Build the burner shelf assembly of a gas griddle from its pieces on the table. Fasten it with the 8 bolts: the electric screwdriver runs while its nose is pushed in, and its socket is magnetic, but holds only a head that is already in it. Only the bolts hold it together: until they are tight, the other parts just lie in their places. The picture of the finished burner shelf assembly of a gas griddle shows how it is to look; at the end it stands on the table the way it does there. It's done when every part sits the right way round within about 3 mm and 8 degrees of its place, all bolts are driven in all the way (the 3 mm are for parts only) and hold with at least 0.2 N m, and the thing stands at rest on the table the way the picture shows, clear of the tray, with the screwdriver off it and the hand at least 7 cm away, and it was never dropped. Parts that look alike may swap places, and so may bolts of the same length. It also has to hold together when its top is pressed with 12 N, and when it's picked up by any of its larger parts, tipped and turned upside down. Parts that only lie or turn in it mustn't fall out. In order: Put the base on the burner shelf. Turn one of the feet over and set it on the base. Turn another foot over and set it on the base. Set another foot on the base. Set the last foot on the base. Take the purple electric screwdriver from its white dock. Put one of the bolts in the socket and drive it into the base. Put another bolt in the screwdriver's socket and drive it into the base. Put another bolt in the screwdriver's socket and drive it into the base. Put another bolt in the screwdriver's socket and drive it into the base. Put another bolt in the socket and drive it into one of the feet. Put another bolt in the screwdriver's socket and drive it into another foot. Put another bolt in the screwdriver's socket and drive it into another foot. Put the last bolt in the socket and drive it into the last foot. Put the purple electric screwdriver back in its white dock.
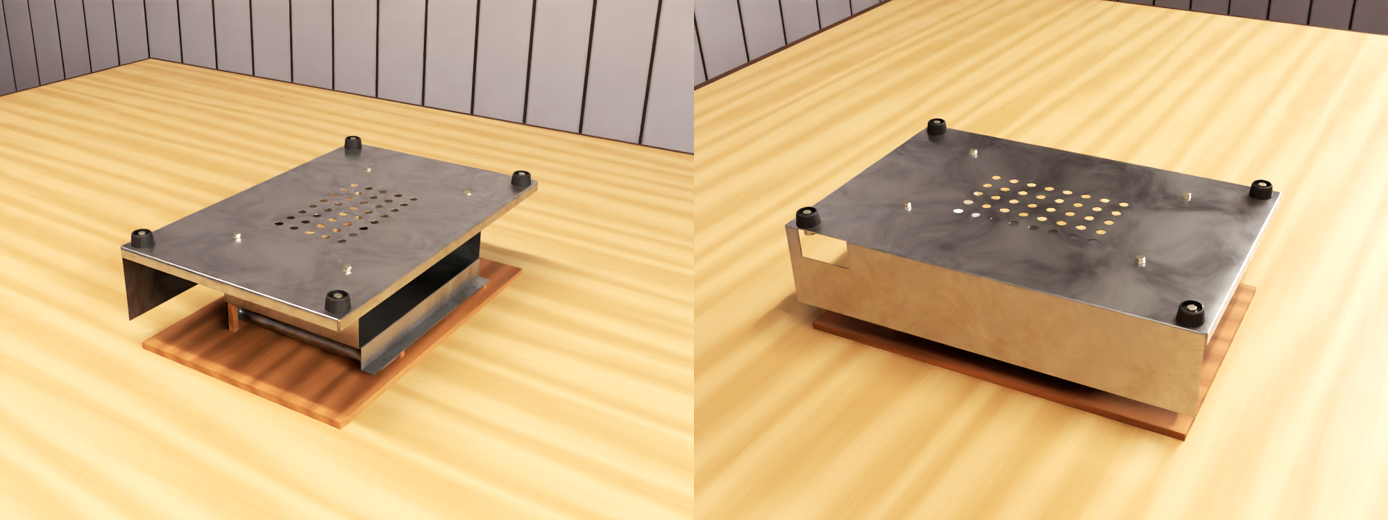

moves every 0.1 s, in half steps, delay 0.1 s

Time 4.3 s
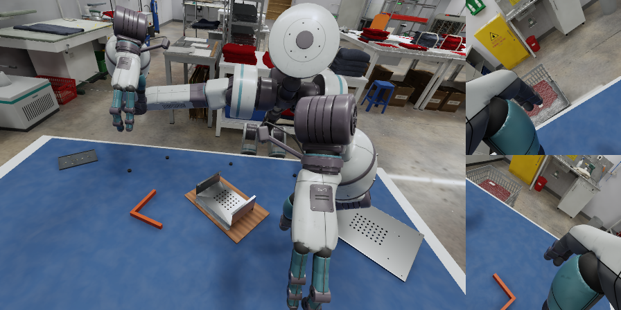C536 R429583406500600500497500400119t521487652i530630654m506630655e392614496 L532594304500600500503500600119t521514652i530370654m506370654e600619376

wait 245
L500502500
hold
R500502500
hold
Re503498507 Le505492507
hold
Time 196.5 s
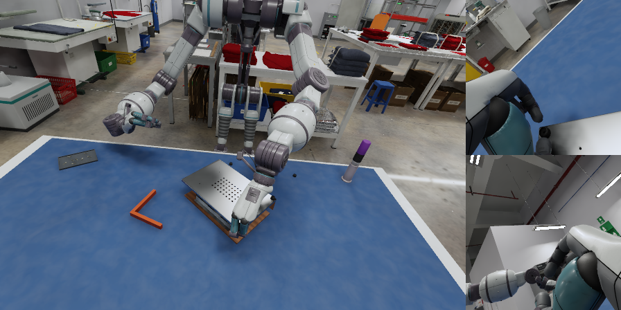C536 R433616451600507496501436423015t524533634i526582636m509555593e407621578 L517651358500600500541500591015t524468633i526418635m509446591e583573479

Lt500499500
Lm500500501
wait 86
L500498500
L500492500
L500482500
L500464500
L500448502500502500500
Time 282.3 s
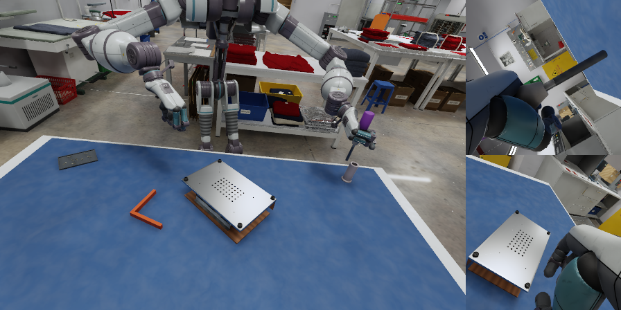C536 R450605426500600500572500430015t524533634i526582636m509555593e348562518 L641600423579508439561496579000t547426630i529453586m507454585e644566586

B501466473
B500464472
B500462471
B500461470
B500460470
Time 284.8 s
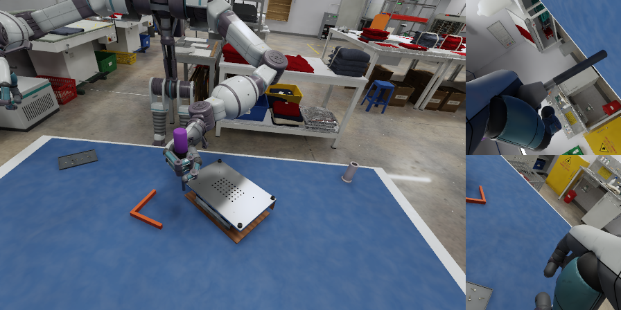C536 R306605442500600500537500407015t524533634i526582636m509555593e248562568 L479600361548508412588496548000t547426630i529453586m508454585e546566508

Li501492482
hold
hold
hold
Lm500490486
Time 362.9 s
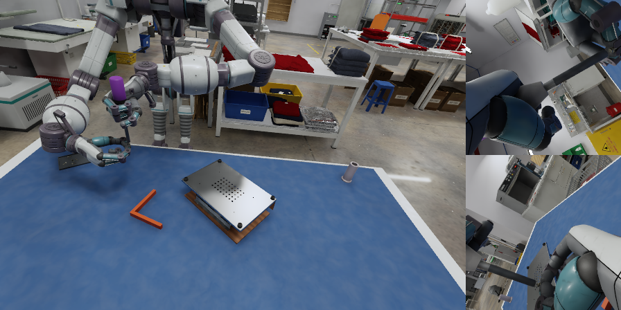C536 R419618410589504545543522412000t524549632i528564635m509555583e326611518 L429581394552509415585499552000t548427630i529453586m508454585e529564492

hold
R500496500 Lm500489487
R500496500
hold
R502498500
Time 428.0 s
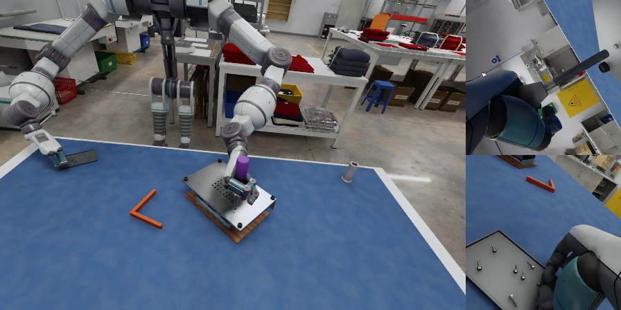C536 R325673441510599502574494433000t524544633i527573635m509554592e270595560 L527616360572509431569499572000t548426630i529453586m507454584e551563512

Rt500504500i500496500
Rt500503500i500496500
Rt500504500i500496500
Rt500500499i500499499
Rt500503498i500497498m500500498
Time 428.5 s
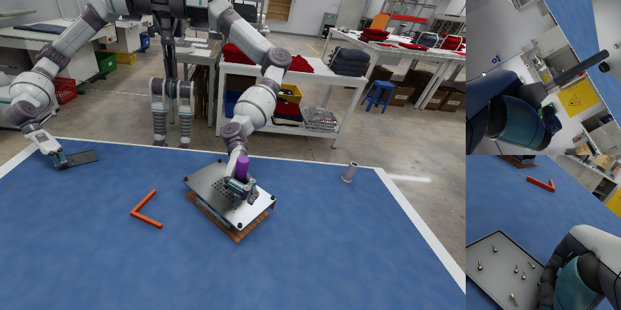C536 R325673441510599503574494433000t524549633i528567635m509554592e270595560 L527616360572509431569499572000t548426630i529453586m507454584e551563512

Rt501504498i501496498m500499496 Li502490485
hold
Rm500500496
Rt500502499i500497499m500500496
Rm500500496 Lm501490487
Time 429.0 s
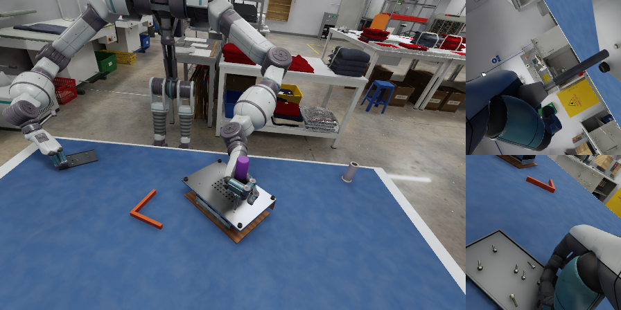C536 R325673441510599502574494433000t525550633i528566635m509554588e270595560 L527616360572509431569499572000t548426630i529453586m507454584e551563512

Rm500500497e511516506
Rm500501498
Rt500503499m500501498
R498500500
Li501490485
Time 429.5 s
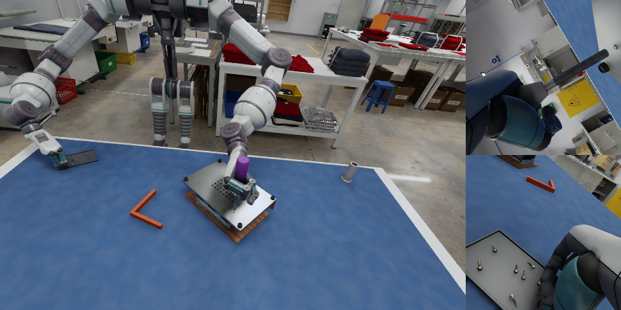C536 R325673441510599502574494433000t524550633i528566635m509555583e271597561 L527616360572509431569499572000t548426630i529453586m508454584e551564512

Lm500489487
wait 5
Lm500489488
hold
hold
hold
Ri501497498
Rt501502499
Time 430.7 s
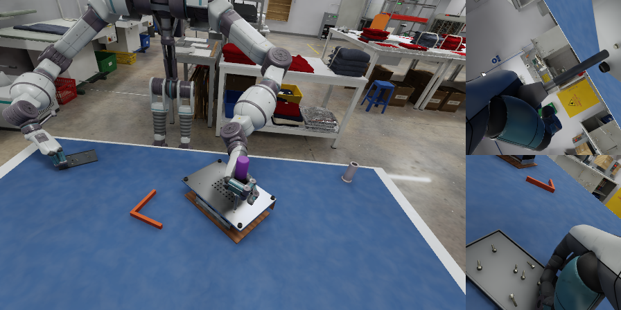C536 R325673441510599502574494433000t524550633i528566635m509555582e271597561 L527616360572509431569499572000t548426630i529453586m508454584e551564512

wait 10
Li502491485
hold
Lm500490487
hold
hold
R500498500 L493488503
R500492500 L482472510
R500478500 L468450513
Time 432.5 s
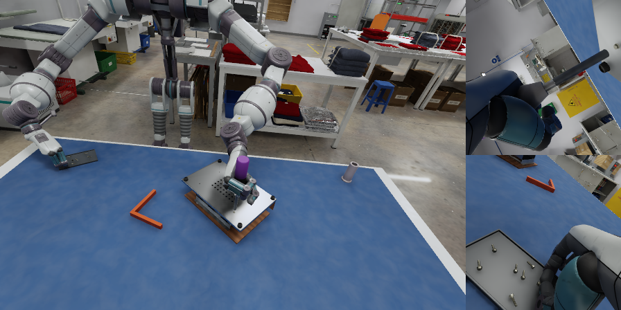C536 R325673441510599502574494433000t524550633i528566635m509555582e271597561 L527616360572509431569499572000t548426630i529453586m508454584e551563512

R500462502i500497498 L459436518500500502500e514470500
R510446497502502498500t500503499i500496498m500501498 L452424521
R528430488509504493500t501503499 L448420523
R548424479516506490500m500501497 L446416522
R560430474520506487500 L444418522500498502500e507468495
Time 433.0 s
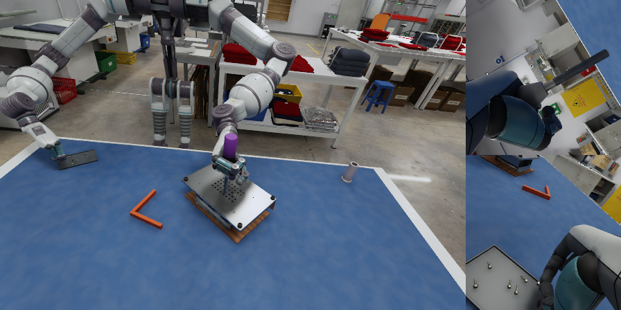C536 R327662440512599505573494432000t524550633i528565635m509556581e269594560 L516598365572509431569499572000t548426630i529453586m507454584e554557513

R569440474523508483500 L444418524
R569440470523510483500 L442418524500500502500
R569442472523510481500 L433426527500502502500
R571446472523508479500 L423438529500504502500
R571450470524510475500 L413458532500506502500m501489488e487490478
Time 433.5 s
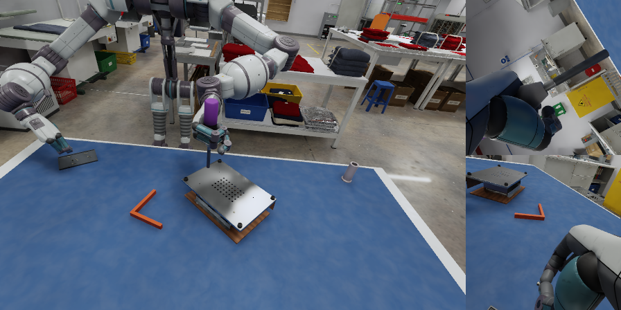C536 R343647435525595520568498426000t524550633i528565635m509556579e276595546 L502580371572508431569500572000t548426630i529453586m507454584e555551511

R573450468522510473500 L406478533500508500500
R573454468523512469500 L404492533502510500500
R577454469523512469500 L404494533502510502500m500489488
R579458469523512467500 L404494535502510502500e470510473
R581464469523510467500 L404496535500510500500i501490485
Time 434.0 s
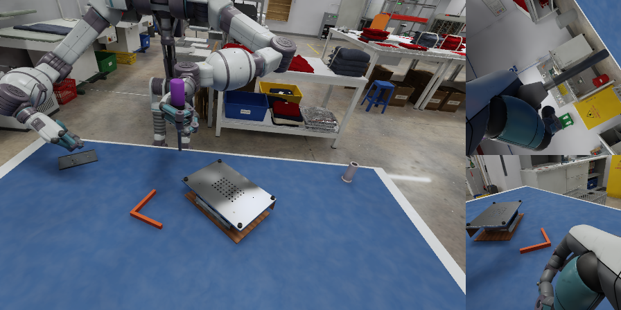C536 R366632427551578537559500419000t525550633i528565635m509556579e287599533 L476572379566508425575501566000t548426630i529453586m508454584e550552505

R581468469521512465500 L402494532500510500500
R583474470521512465500 L404498533502510502500e462512468
R585478472522512463500 L406496533502510502500
R585478470520514462500 L409498531502508502500
R587486470520514462500 L419510529502506500500e458518472
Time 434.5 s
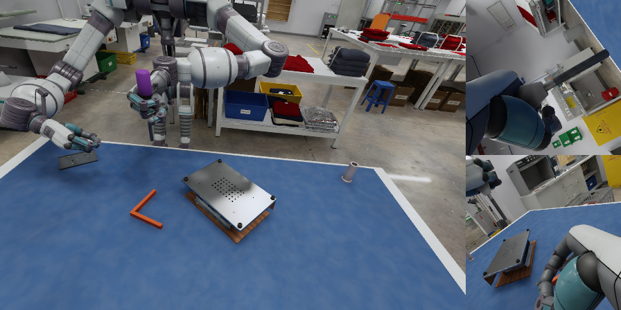C536 R386623420573552544552500415000t525550633i528565635m509556579e304606525 L453571387559508420580501560000t548426630i529453586m508454584e541555498

R589492471520514460500 L432518524502504500500
R585494472518514462500e580532493 L447520519
R580498475515512466500 L457522516
R566496479513510469500 L470516514
R552500487512508475500 L478514511
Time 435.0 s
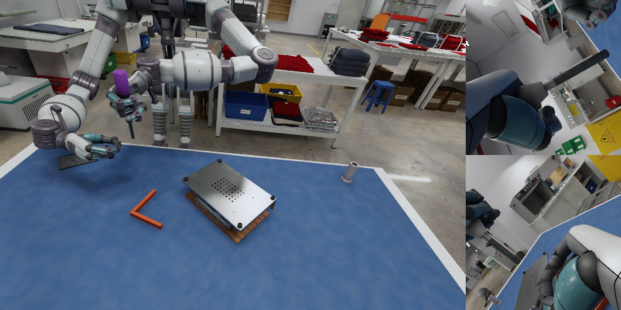C536 R409619412589517541542500409000t525550633i528565635m509556579e325614523 L435575393556508418583500556000t548426630i529453586m508454584e531561492

R531502492508506485500 L487508506
R515498496503504494500
R502498498 L498498502
hold
hold
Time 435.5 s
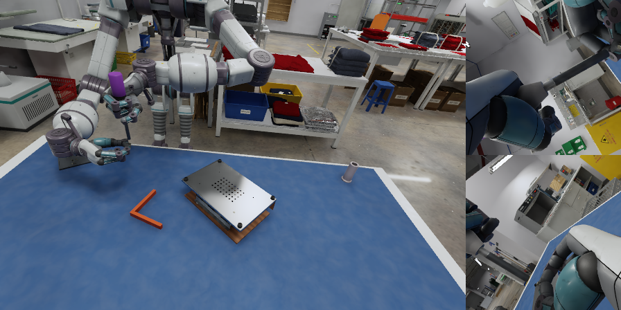C536 R419617409593500538538500407000t525550633i528565635m509556579e334617523 L430578394556508418583500556000t548426630i529453586m508454584e529563491

hold
Li502491485
hold
hold
hold
hold
hold
Lm500489488
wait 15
Li501490485
hold
hold
hold
Rt500504498
hold
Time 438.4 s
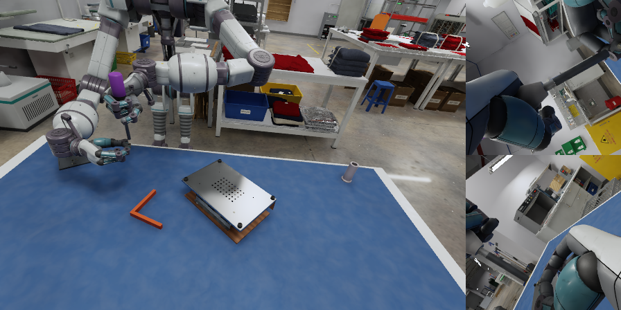C536 R419618409593500537537500407000t525550633i528565635m509556579e334617523 L431578394556508418583500556000t548426630i529453586m508454584e529563491

hold
hold
hold
hold
hold
Li502491485
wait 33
Li501490485
hold
hold
hold
hold
hold
Rt501504498 Li502490485
hold
hold
hold
hold
hold
hold
hold
hold
hold
hold
hold
hold
hold
R500500500500498500500 L498498500500504502500
R500500500505494497500 L496500497500508502500m501489488
R502500500509486493500 L494502497502514502500
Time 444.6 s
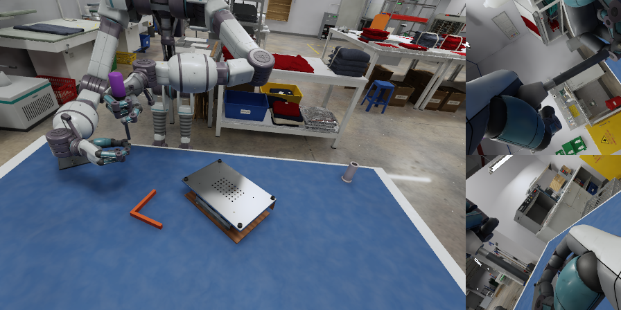C536 R419618409593500538538500407000t525550633i528565635m509556579e334617523 L430578394555508417583501555000t548426630i529453586m508454584e529563491

R504502501511480492500 L495502495502520502500e527482510
R504502499513476492500 L493502493502524502500
R504502499514476490500 L493506491502524502500
R502500500511478492500i501497498 L493506493502520502500
R502502500509482493500 L498506498m500489488
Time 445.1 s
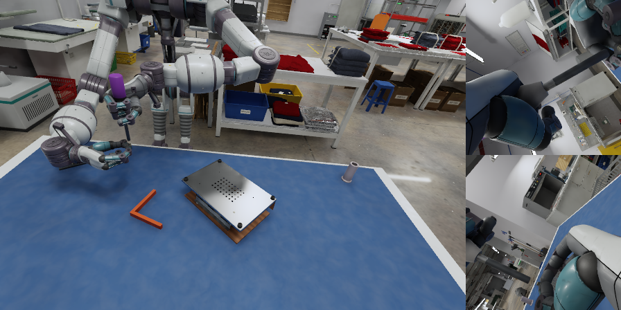C536 R420618410585489552553506415000t525550633i528565635m509556579e339612514 L428579392541508409591501541000t548426630i529453586m508454584e535560494

R500498500507488497500 L500504500
hold
hold
R500500502
hold
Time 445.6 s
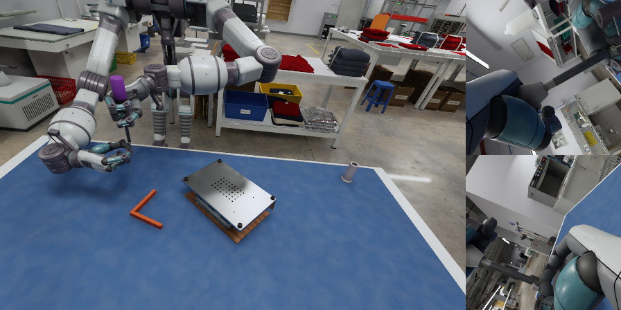C536 R419617410579483559560509421000t525550633i528565635m509556579e342608508 L427580392537508407593502537000t548426630i529453586m508454584e536560495

L500498500500500500500
hold
L500500502502500500500
hold
hold
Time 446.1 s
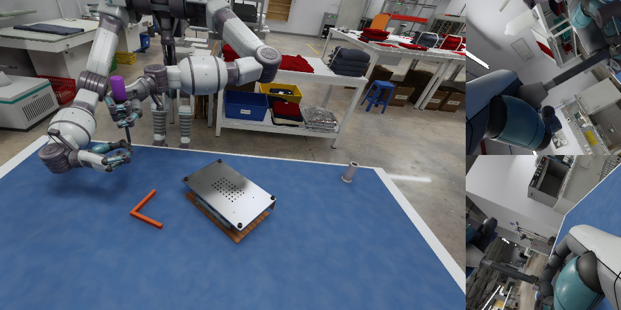C536 R419617410579484559560509421000t525550633i528565635m509556579e341608509 L427580392537507407593501537000t548426630i529453586m508454584e536560495

L500498500m500489488
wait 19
Lm499489488
hold
hold
hold
Lm500489488
hold
hold
Lm501489488
hold
hold
hold
hold
hold
hold
hold
hold
hold
hold
hold
hold
hold
Lm500489488
hold
hold
hold
hold
hold
R498498498
R499498496
R500496498
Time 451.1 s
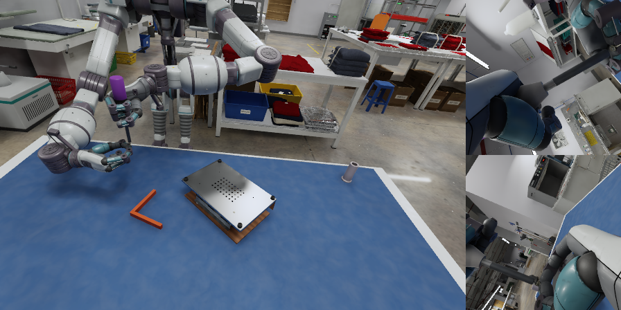C536 R419617410579484559560509421000t525550633i528565635m509556579e341608508 L427580392537507407593501537000t548426630i529453586m508453584e536560495

hold
R500496500
hold
R500498500
hold
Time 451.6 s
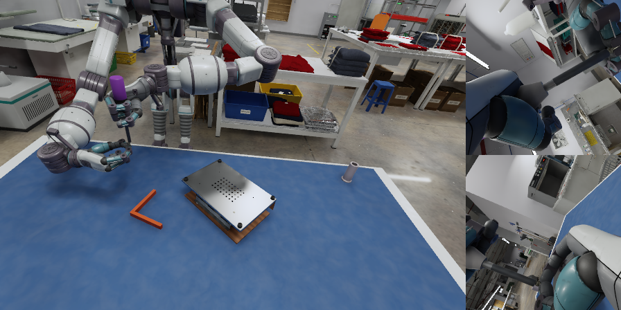C536 R419617409579484559560509421000t525550633i528565635m509556579e341607508 L427580392537507407593501537000t548426630i529453586m508453584e536560495

R502500502
R500498502
R498498502
hold
R498500500
R500500498
hold
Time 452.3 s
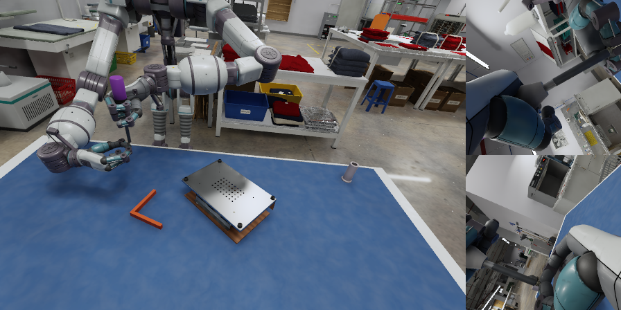C536 R419617410579484559560509421000t525550633i528565635m509556579e341608508 L427580392537507407593501537000t548426630i529453586m508453584e536560495

R502498500
hold
R502498502
hold
R500500502
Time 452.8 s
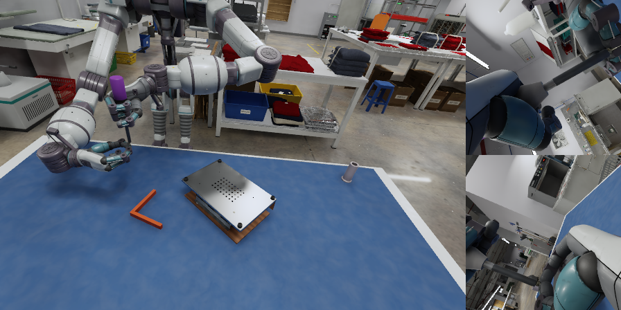C536 R419616410579484559560509421000t525550633i528565635m509556579e341607508 L427580392537507407593501537000t548426630i529453586m508453584e536560495

R498500502
hold
R500498500
hold
R500498500
R500498500
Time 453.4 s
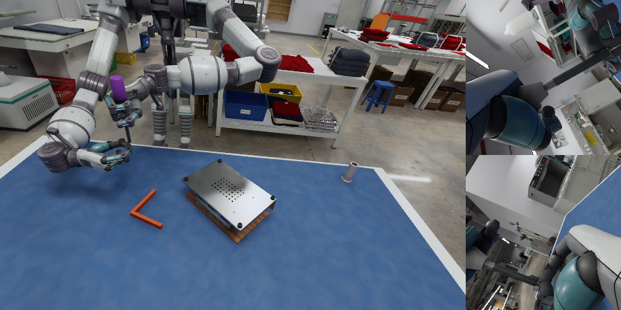C536 R419616410579484559560509421000t525550633i528565635m509556579e341608508 L427580392537507407593501537000t548426630i529453586m508453584e536560495

hold
R500500500
R500502500
R500502500
Ri500498499
hold
Rt501504498
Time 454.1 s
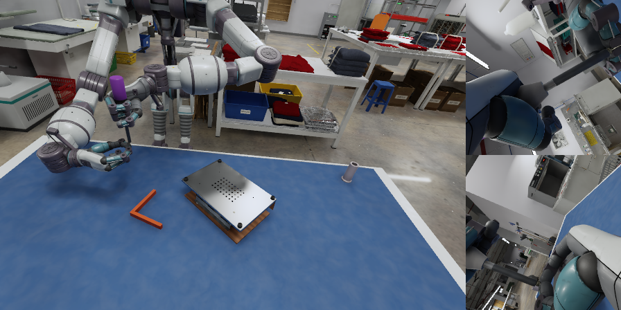C536 R419616409579484559560509421000t525550633i528565635m509556579e341607508 L427580392537507407593501537000t548426630i529453586m508453584e536560495

hold
hold
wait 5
R500502502
hold
R500502500
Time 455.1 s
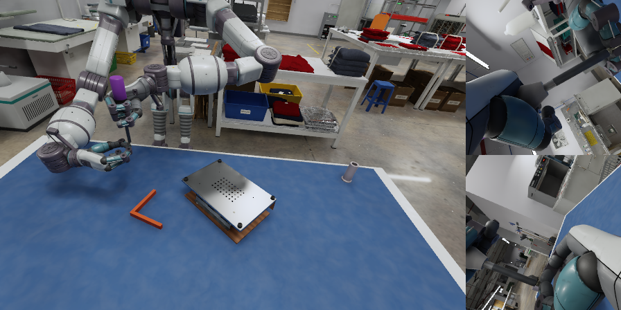C536 R419616410579484559560509421000t525550633i528565635m509556579e341608508 L427580392537507407593501537000t548426630i529453586m508453584e536560495

hold
hold
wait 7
R500502502
R500506502
R500508500
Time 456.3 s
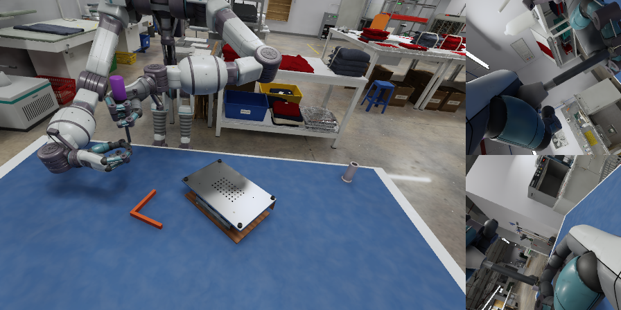C536 R419617410579484559560509421000t525550633i528565635m509556579e341607508 L427580392537507407593501537000t548426630i529453586m508453584e536560495

hold
hold
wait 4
Li501491484
Lm499489488
hold
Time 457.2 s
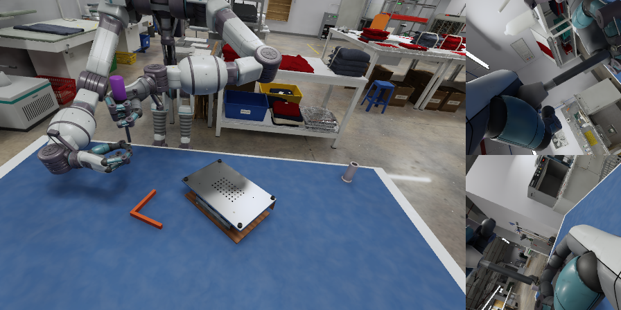C536 R419618409579484559560509421000t525550633i528565635m509556579e342607508 L427580392537507407593501537000t548426630i529453586m508453584e536560495

hold
hold
Lm500489488
hold
Lm501489488
Li502490485
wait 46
Li502490485
hold
hold
hold
hold
hold
hold
R500496502
R502492502
R502492502
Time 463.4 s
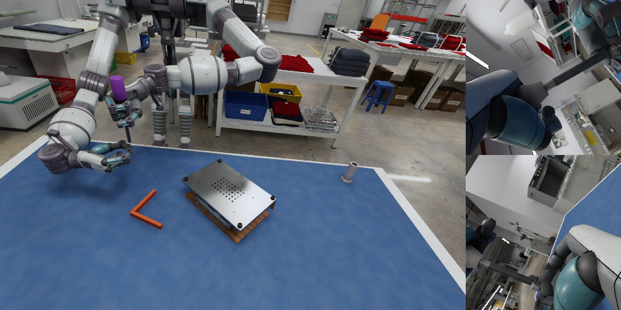C536 R419618410579484559560509421000t525550633i528565635m509556579e342607508 L427580392537507407593501537000t548426630i529453586m508453584e536560495

R502496502
hold
R500498500
R500496500
R500496500
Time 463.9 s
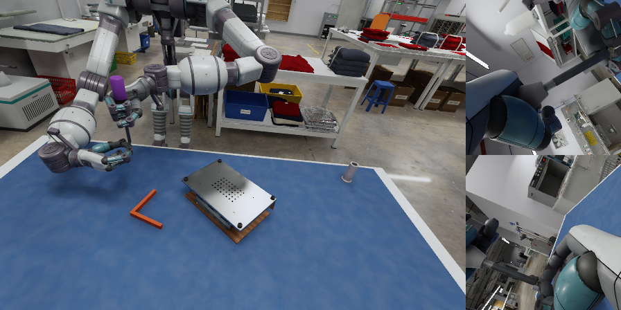C536 R420617410579484559560509421000t525550633i528565635m509556579e341608509 L427580392537507407593501537000t548426630i529453586m508453584e536560495

R500496502
hold
hold
hold
R498500500
hold
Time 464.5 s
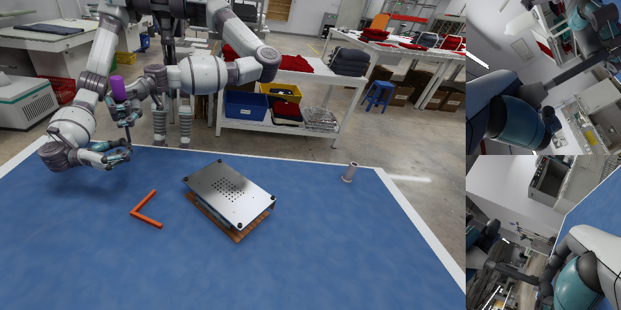C536 R420616410579484559560509421000t525550633i528565635m509556579e341608509 L427580392537507407593501537000t548426630i529453586m508453584e536560495

R500498498
hold
R502498500
R502498502
R502498502
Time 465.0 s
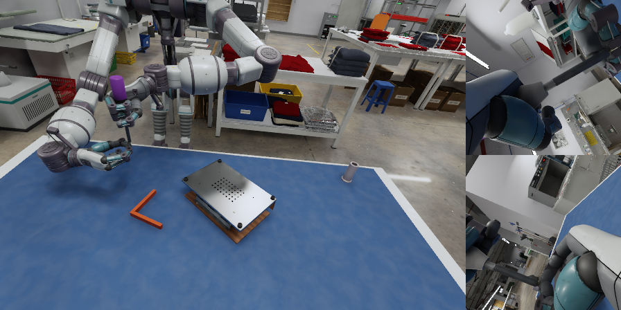C536 R420616410579484559560509421000t525550633i528565635m509556579e341608509 L427580392537507407593501537000t548426630i529453586m508453584e536560495

hold
R500498502
R498500502
hold
R498500500
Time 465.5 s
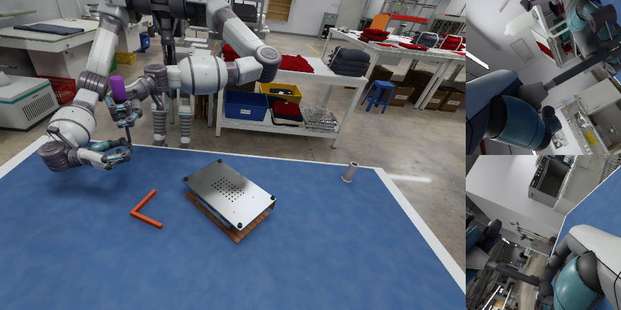C536 R420615410579484559560509421000t525550633i528565635m509556579e341608509 L427580392537507407593501537000t548426630i529453586m508453584e536560495

hold
R500498500
hold
R502498500
hold
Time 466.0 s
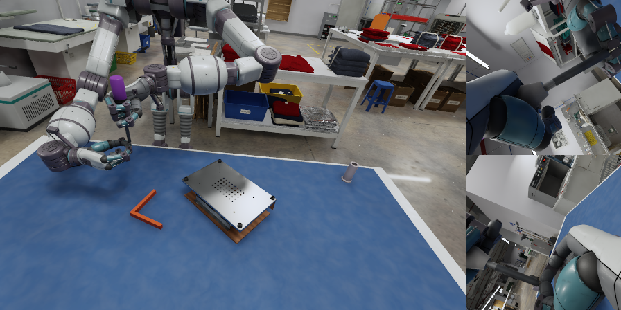C536 R420615410579484559560509421000t525550633i528565635m509556579e341608509 L427580392537507407593501537000t548426630i529453586m508453584e536560495

hold
hold
R500502500
hold
Li501490485
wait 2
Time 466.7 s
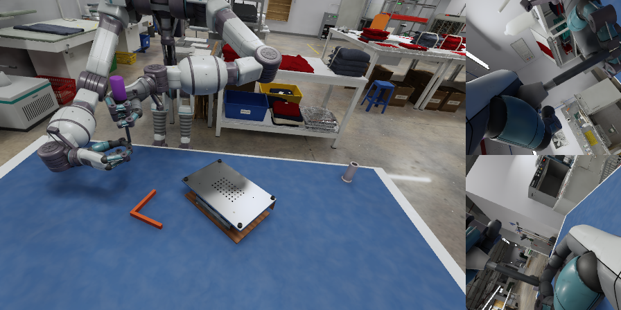C536 R420615410579484559560509421000t525550633i528565635m509556579e341608509 L427580392537507407593501537000t548426630i529453586m508453584e536560495

hold
hold
hold
hold
Li502490485
hold
hold
Lm500489488
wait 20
Rt500504497
hold
hold
hold
hold
hold
hold
hold
hold
hold
hold
hold
R500502502t500504498
Rt500502499i500499500
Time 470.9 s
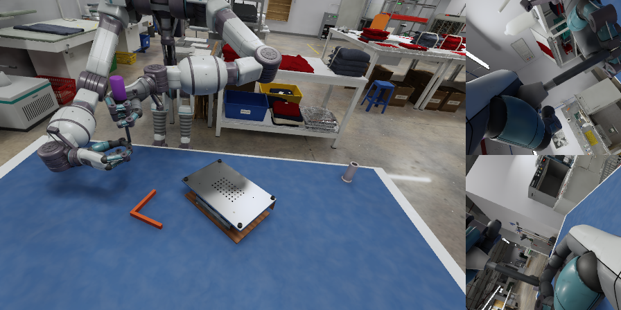C536 R420615410579484559560509421000t525550633i528565635m509556579e341608509 L427580392537507407593501537000t548426630i529453586m508453584e536560495

Rt500499500i500501500
hold
Rt500499500i500501500
Rt500498500i500501500
Rt500497500i500503500
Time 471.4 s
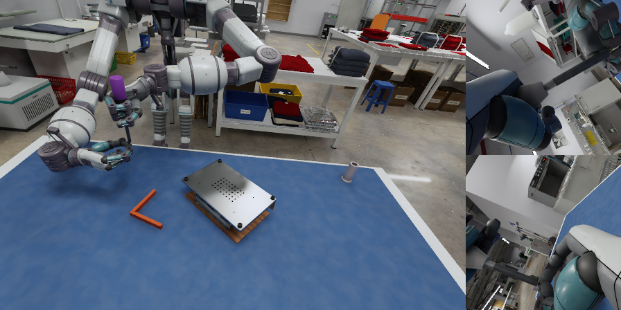C536 R420616410579484559560509421000t525549633i528566635m509556579e341608509 L427580392537507407593501537000t548426630i529453586m508453584e536560495

Rt500495500i499506500m500499503
Rm500499507
Rm500500507
Rm499500508
R500502500i500501500m499500507 L500492500
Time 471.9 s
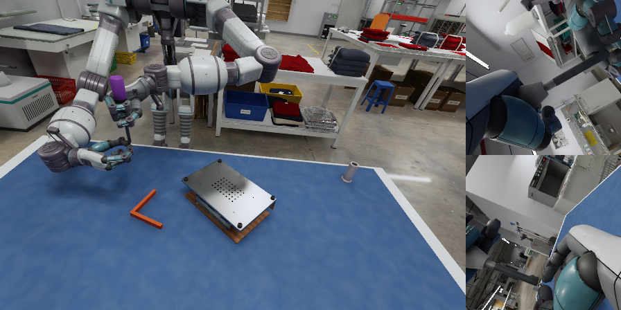C536 R420616410579484559560509421000t524544633i527572635m509555585e341608509 L427580392537507407593501537000t548426630i529453586m508453584e536560495

R500508500m500499505 L500482500
R498512502498502502500m500500502 L508472503
R491512505495502503500m500500501 L518466505
R478508515490504511500m500500501e463508521 L545466509502498500500e538466518
R462500525483506518500 L575474513502496500500
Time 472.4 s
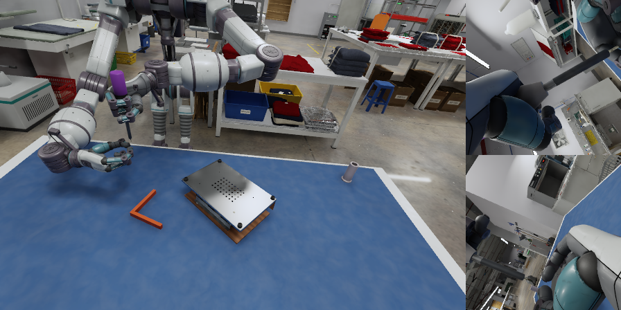C536 R419618410580485558560508420000t524544633i527573635m508554592e341608509 L429575392537507407593501537000t548426630i529453586m508453584e538558496

R440494540474512529500 L590498517502490500500
R425492554466516538500 L592528521502486500500e549498550
R414494560463516543500 L590546521502484500500
R412498560467516546500 L588548519500482500500
R414512560471518548500 L586552519502482502500e534510543
